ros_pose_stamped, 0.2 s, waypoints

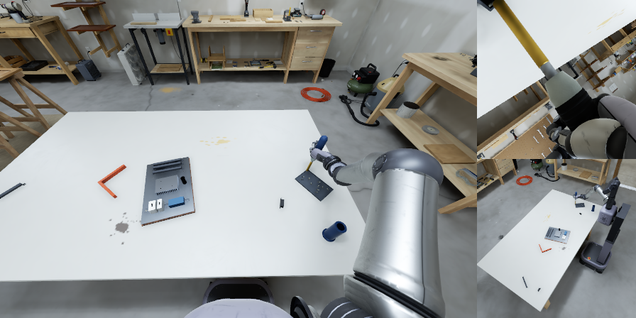R 656 -374 903, 89 -45 -8, 43 88 -19, 0, tips 14 56 98, 17 60 104, 4 31 101, -10 45 101. Base. Head 0 50. Camera 129 -3 1434, 65 0 -76, 0 -100 0
pose: {position: {x: 0.6561, y: -0.3745, z: 0.9028}, orientation: {x: 0.102, y: 0.729, z: -0.222, w: 0.640}}
gripper: {position: 0.0000}
thumb: {thumb_x: 0.0138, thumb_y: 0.0556, thumb_z: 0.0980}
index: {index_x: 0.0173, index_y: 0.0602, index_z: 0.1042}
middle: {middle_x: 0.0043, middle_y: 0.0314, middle_z: 0.1013}
ring: {ring_x: -0.0104, ring_y: 0.0446, ring_z: 0.1008}
base: {forward: 0.0000, left: 0.0000, turn_left: 0.000}
head: {pan: -0.001, tilt: 0.866}

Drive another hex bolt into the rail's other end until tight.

pose: {position: {x: 0.6568, y: -0.3753, z: 0.9010}, orientation: {x: 0.103, y: 0.730, z: -0.221, w: 0.639}}
thumb: {thumb_x: 0.0163, thumb_y: 0.0687, thumb_z: 0.0900}
index: {index_x: 0.0167, index_y: 0.0525, index_z: 0.1029}
middle: {middle_x: 0.0044, middle_y: 0.0279, middle_z: 0.0997}
